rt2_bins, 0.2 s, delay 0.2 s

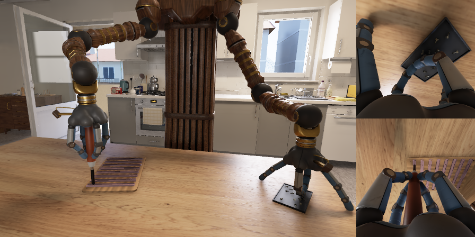R 757 -214 138, -1 1 -100, -86 51 1, 22, tips 0 -25 178, 19 0 178, 0 17 178, -22 -1 178. L 626 535 3, 4 5 -100, 85 -53 0, 0, tips 0 7 162, 129 0 170, 0 -8 162, -145 1 158. Base. Camera 1362 241 408, -96 -21 -20, -22 98 1

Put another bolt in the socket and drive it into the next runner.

0 128 130 128 128 128 128 245 128 129 127 128 128 128 128 128 128 127 127 129 128 128 128 128 128 128 255 128 128 128 128 128 128 128 128 128 129 128 129 128 128 128
